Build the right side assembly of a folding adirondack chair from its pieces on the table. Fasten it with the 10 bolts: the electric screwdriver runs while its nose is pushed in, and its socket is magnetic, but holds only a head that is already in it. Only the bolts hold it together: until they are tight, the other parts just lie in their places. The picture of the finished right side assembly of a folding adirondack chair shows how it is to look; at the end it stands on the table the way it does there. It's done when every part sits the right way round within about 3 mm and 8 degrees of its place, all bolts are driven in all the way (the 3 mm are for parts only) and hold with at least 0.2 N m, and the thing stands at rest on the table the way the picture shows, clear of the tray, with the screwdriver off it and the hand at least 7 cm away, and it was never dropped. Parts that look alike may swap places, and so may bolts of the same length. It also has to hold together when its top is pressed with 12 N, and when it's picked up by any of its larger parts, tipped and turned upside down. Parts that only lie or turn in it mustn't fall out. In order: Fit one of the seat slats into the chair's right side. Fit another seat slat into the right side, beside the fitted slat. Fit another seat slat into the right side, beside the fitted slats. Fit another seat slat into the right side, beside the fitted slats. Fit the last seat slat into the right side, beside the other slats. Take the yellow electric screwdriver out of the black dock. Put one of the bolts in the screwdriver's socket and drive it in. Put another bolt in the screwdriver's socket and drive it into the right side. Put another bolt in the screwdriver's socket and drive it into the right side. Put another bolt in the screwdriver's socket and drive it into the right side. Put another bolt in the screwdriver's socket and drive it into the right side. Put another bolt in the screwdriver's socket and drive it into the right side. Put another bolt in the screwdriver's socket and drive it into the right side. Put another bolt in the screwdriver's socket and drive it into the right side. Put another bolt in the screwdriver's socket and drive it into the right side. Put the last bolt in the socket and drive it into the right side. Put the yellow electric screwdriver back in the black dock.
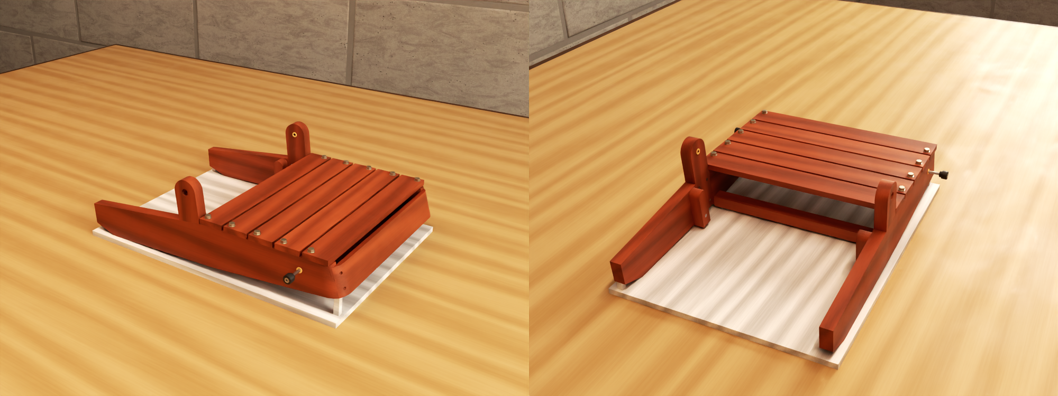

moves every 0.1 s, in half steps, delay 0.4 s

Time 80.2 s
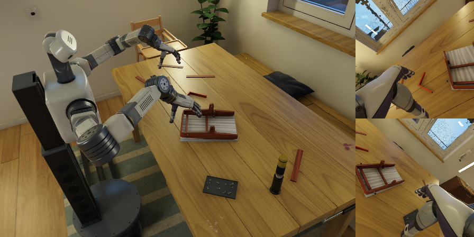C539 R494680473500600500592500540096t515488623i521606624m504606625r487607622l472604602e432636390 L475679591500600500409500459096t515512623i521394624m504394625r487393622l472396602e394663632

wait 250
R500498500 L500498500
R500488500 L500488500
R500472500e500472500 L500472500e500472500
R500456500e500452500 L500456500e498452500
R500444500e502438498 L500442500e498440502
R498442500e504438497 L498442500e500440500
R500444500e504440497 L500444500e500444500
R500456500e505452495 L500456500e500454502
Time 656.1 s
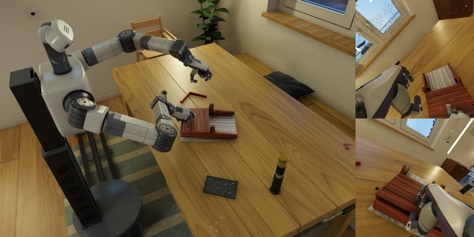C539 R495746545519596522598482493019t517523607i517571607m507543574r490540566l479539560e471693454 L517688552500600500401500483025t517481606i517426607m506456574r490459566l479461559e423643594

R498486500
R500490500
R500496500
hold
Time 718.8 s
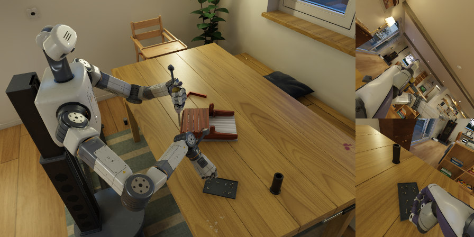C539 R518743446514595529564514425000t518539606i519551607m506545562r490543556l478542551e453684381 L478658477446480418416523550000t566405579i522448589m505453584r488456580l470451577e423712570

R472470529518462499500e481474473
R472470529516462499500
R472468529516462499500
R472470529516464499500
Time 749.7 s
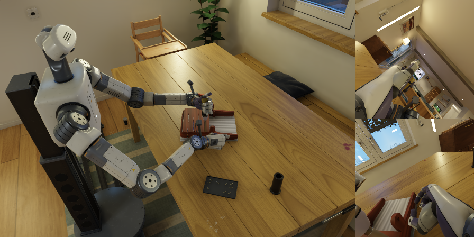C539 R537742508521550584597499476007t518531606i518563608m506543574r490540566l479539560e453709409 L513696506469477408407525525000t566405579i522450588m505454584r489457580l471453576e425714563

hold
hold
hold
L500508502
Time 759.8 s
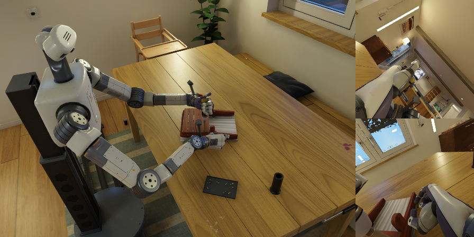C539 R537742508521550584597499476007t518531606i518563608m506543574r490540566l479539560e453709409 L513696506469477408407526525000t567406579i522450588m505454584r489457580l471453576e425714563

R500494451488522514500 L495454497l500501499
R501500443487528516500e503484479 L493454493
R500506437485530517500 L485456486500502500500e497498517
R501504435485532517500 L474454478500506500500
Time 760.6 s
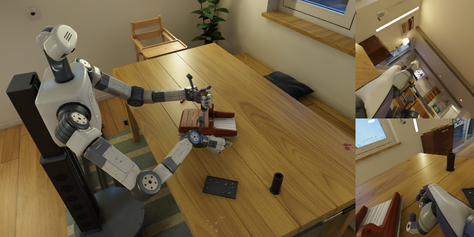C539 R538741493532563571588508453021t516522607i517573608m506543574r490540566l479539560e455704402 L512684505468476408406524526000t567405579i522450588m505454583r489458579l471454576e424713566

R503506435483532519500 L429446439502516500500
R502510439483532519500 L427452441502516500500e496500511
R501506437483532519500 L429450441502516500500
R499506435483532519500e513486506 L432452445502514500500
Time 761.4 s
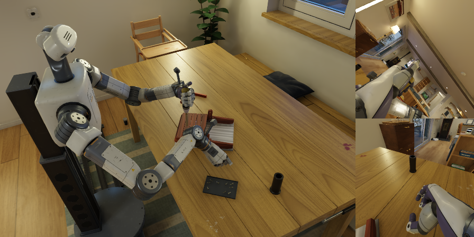C539 R538743465537585538556513418021t516522607i517573608m506543574r490540566l479539560e457700401 L487664484452476416413524543000t567405579i522450588m505454583r489458579l471454575e421715569

R504508439485530519500
R504510440485530517500 L496498499
R505508446486526515500
R503504457488520512500e513486514
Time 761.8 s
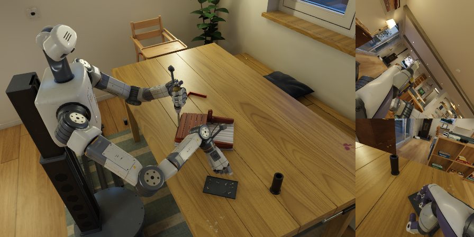C539 R539745452532593521535509407021t516522607i517573608m506543574r490540566l479539560e459698403 L478658478447476418415524547000t567405579i522450588m505454583r489458579l471454575e422714569

R501502471491514510500
R501500484495508505500 L500498500
R501502492
hold
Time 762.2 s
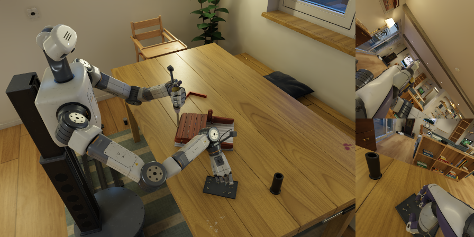C539 R539747440524597506516503401021t516522607i517573608m506543574r490540566l479539560e461697406 L478657477447476419416524548000t567405579i522450588m505454583r489458579l471454575e422714569

hold
hold
hold
hold
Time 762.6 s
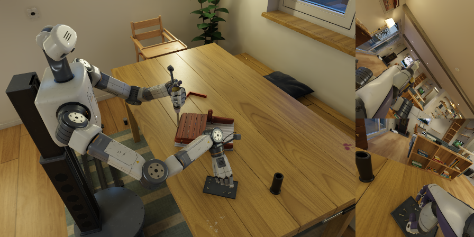C539 R540747436521598502511500401021t516522607i517573608m506543574r490540566l479539560e463695408 L478657478447476419416524548000t567405579i522450588m505454583r489458579l471454575e422714569

R500500500500502500500
hold
hold
hold
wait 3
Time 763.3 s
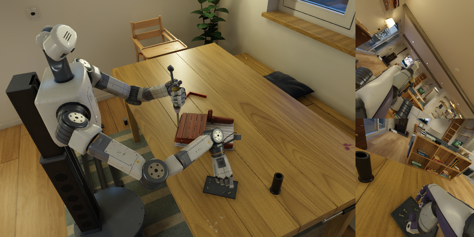C539 R540747436521598502511500401021t516522607i517573608m506543574r490540566l479539560e463695408 L478657477447476419416524548000t567405579i522450588m505454583r489458579l471454575e422714569

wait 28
R498498500500498500500
R498498500500496500500
R498500498500490500500
R498500498500484500500
R495498497500476500500
R495498497500468500500
R493498495500464500500
R493500497500462500500
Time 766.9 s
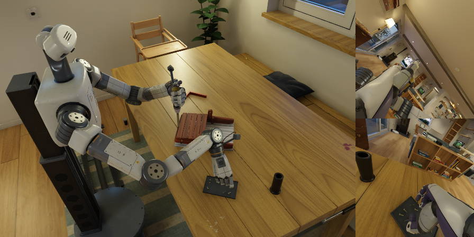C539 R539747436521598503514500401021t516522607i517573608m506543574r490540566l479539560e463695407 L478657478447476419416524548000t567405579i522450588m505454583r489458579l471454575e422714569

R493500497500460500500
R495500497500460500500
R495498495502460500500e482482452
R493498497502460500500
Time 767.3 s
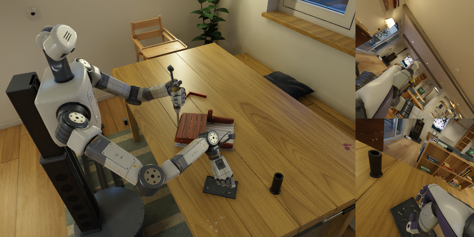C539 R538747436520598506533500406021t516522607i517573608m506543574r490540566l479539560e460695400 L478657478447476419416524548000t567405579i522450588m505454583r489458579l471454575e422714569

R493498495500460500500
R493498497500460500500
R495500495500462500500
R495500495502462500500
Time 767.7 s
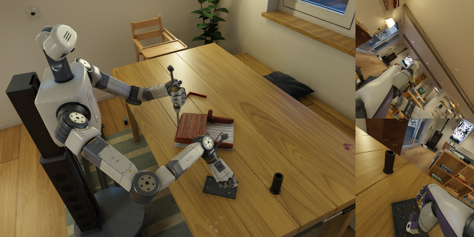C539 R537747436517598511557500418021t516522607i517573608m506543574r490540566l479539560e456693391 L478657478447476419416524548000t567405579i522450588m505454583r489458579l471454575e422714569

R495500495502460500500
R493498495500460500500
R495498495500460500500
R493500497500460500500
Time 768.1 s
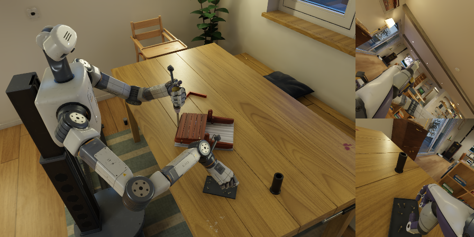C539 R536746435513598515577500437021t516522607i517573608m506543574r490540566l479539560e452690384 L478657478447476419416524548000t567405579i522450588m505454583r489458579l471454575e422714569

R493500497502460500500
R493500497502460500500e488478478
R495498495500462500500
R495498497500462500500
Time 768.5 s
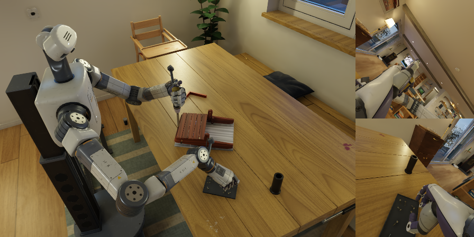C539 R535746434508598518592500460021t516522607i517573608m506543574r490540566l479539560e448687377 L478657477447476419416524548000t567405579i522450588m505454583r489458579l471454575e422714569

R495498497500462500500
R493500497500460500500
R495500497500462500500
R497500496502468500500
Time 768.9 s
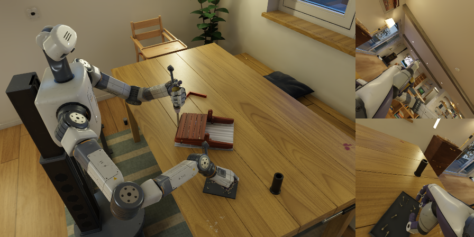C539 R533746434503598520599500487021t516522607i517573608m506543574r490540566l479539560e446683373 L478657477447476419416524548000t567405579i522450588m505454583r489458579l471454575e422714569

R498498498502474500500
R496500499500482500500
R496500501500488500500
hold
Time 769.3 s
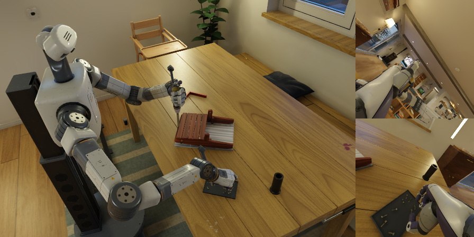C539 R532747433497598520599500513021t516522607i517573608m506543574r490540566l479539560e445681371 L478657477447476419416524548000t567405579i522450588m505454583r489458579l471454575e422714569

hold
hold
hold
hold
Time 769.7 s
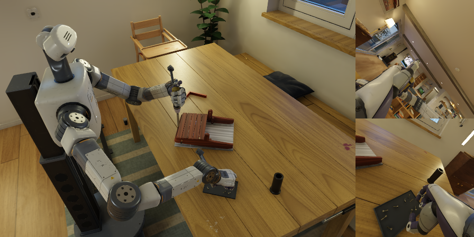C539 R532746433495598520596500527021t516522607i517573608m506543574r490540566l479539560e445680371 L478657477447476419416524548000t567405579i522450588m505454583r489458579l471454575e422714569

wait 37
R500500500500504500500
R502500500500508500500
R502500500500516500500
R502500502500522500500
R503500504500530500500
R503500506500536500500
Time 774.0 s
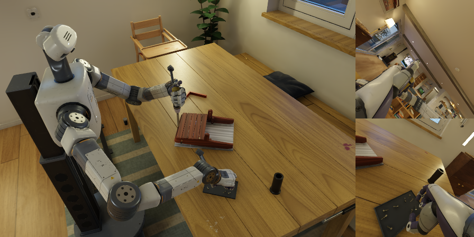C539 R532746433495598520596500527021t516522607i517573608m506543574r490540566l479539560e444680371 L478657477447476419416524548000t567405579i522450588m505454583r489458579l471454575e422714569

R505500503500540500500
R505498503500542500500e510508512
R504500501498542500500
R507498505500542498500
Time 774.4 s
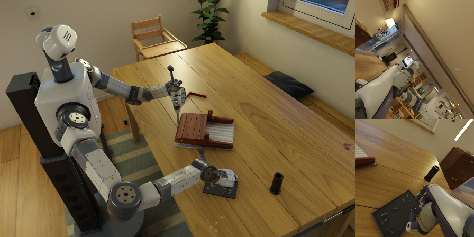C539 R532747433497598521599500513021t516522607i517573608m506543574r490540566l479539560e444681371 L478657477447476419416524548000t567405579i522450588m505454583r489458579l471454575e422714569

R505502505500540500500
R505500505500540500500
R505498505498540500500
R505498503498540500500
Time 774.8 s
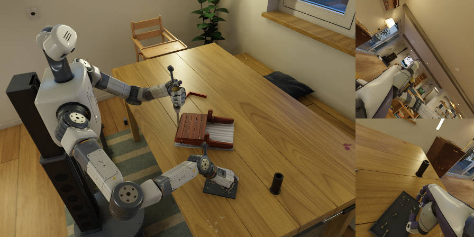C539 R533746434503598521599500484021t516522607i517573608m506543574r490540566l479539560e446683373 L478657477447476419416524548000t567405579i522450588m505454583r489458579l471454575e422714569

R505500503500540500500
R505500505500540500500
R505500505500542500500
R507500505500542500500e525510538
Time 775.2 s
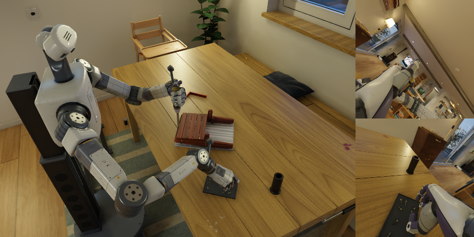C539 R535746434509598519591500458021t516522607i517573608m506543574r490540566l479539560e448687378 L478657477447476419416524548000t567405579i522450588m505454583r489458579l471454575e422714569

R507500503498540500500
R507500503498540500500
R505500503500540500500
R507498503500540500500
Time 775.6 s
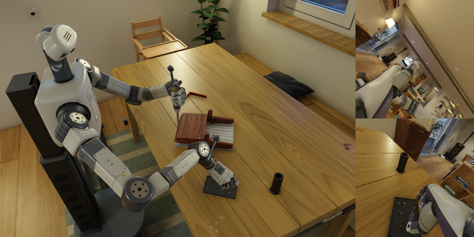C539 R536746435514598516575500434021t516522607i517573608m506543574r490540566l479539560e452690384 L478657477447476419416524548000t567405579i522450588m505454583r489458579l471454575e422714569

R505498503500540500500
R505500505500540500500
R505502505498540500500
R505500505498540500500
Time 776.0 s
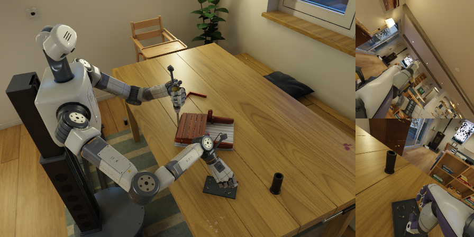C539 R537746436518598511554500416021t516522607i517573608m506543574r490540566l479539560e457692392 L478657477447476419416524548000t567405579i522450588m505454583r489458579l471454575e422714569

R505500505500536500500e520498543
R505500503500530500500
R502500502500520500500
R500500502500512500500
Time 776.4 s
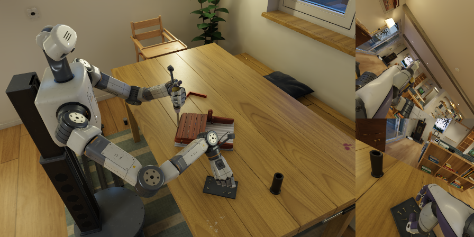C539 R539746436520598506529500404021t516522607i517573608m506543574r490540566l479539560e460695401 L478657477447476419416524548000t567405579i522450588m505454583r489458579l471454575e422714569

R502498500500506500500
hold
R500500500
hold
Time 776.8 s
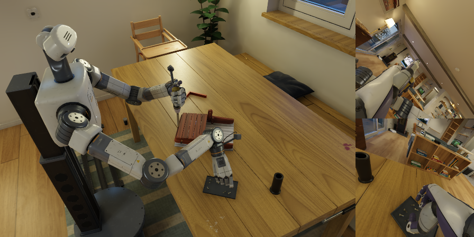C539 R540747437521598502508500400021t516522607i517573608m506543574r490540566l479539560e463695409 L478657478447476419416524548000t567405579i522450588m505454583r489458579l471454575e422714569

hold
hold
hold
hold
hold
